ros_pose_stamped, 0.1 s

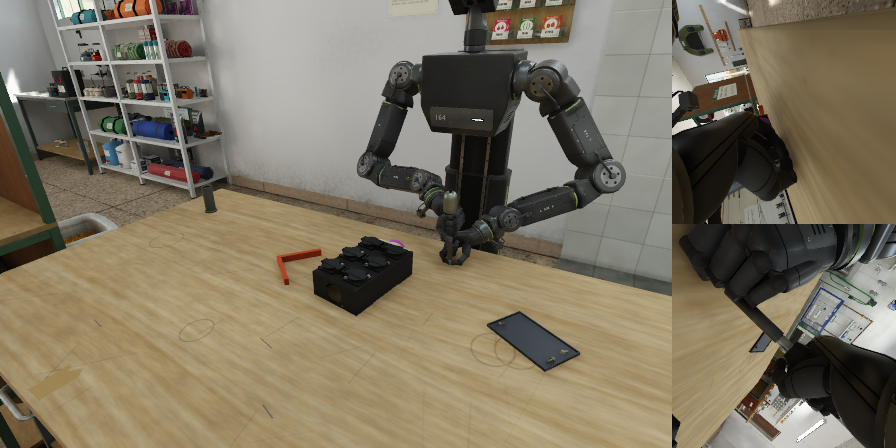R 473 108 120, 94 16 -29, -21 97 -15, 0, tips 30 53 86, 17 30 59, 4 26 62, -7 23 59, -18 23 58. L 408 103 5, 85 1 -53, -1 100 0, 0, tips 15 -34 90, 16 -45 92, 6 -38 53, -8 -36 47, -18 -35 43. Base. Camera 1338 426 577, -72 -55 -42, -59 81 -5
right_pose: {position: {x: 0.4728, y: 0.1083, z: 0.1202}, orientation: {x: -0.131, y: 0.792, z: 0.002, w: 0.596}}
right_gripper: {position: 0.0000}
right_thumb: {thumb_x: 0.0297, thumb_y: 0.0534, thumb_z: 0.0859}
right_index: {index_x: 0.0168, index_y: 0.0302, index_z: 0.0586}
right_middle: {middle_x: 0.0043, middle_y: 0.0260, middle_z: 0.0623}
right_ring: {ring_x: -0.0072, ring_y: 0.0227, ring_z: 0.0590}
right_little: {little_x: -0.0177, little_y: 0.0229, little_z: 0.0583}
left_pose: {position: {x: 0.4076, y: 0.1030, z: 0.0049}, orientation: {x: -0.005, y: 0.875, z: 0.004, w: 0.483}}
left_gripper: {position: 0.0000}
left_thumb: {thumb_x: 0.0155, thumb_y: -0.0337, thumb_z: 0.0902}
left_index: {index_x: 0.0164, index_y: -0.0449, index_z: 0.0915}
left_middle: {middle_x: 0.0058, middle_y: -0.0379, middle_z: 0.0531}
left_ring: {ring_x: -0.0083, ring_y: -0.0364, ring_z: 0.0473}
left_little: {little_x: -0.0185, little_y: -0.0348, little_z: 0.0429}
base: {forward: 0.0000, left: 0.0000, turn_left: 0.000}

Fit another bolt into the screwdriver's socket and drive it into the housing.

right_pose: {position: {x: 0.4725, y: 0.1083, z: 0.1208}, orientation: {x: -0.131, y: 0.793, z: 0.002, w: 0.595}}
right_thumb: {thumb_x: 0.0288, thumb_y: 0.0552, thumb_z: 0.0853}
right_index: {index_x: 0.0168, index_y: 0.0372, index_z: 0.0466}
right_middle: {middle_x: 0.0037, middle_y: 0.0390, middle_z: 0.0494}
right_ring: {ring_x: -0.0089, ring_y: 0.0367, ring_z: 0.0450}
right_little: {little_x: -0.0189, little_y: 0.0348, little_z: 0.0363}
left_pose: {position: {x: 0.4075, y: 0.1029, z: 0.0050}, orientation: {x: -0.005, y: 0.875, z: 0.004, w: 0.484}}
left_gripper: {position: 0.0006}
left_thumb: {thumb_x: 0.0155, thumb_y: -0.0397, thumb_z: 0.0872}
left_index: {index_x: 0.0172, index_y: -0.0390, index_z: 0.0877}
left_middle: {middle_x: 0.0058, middle_y: -0.0380, middle_z: 0.0530}
left_ring: {ring_x: -0.0083, ring_y: -0.0361, ring_z: 0.0476}
left_little: {little_x: -0.0183, little_y: -0.0348, little_z: 0.0428}
base: {forward: 0.0000, left: 0.0001, turn_left: 0.000}
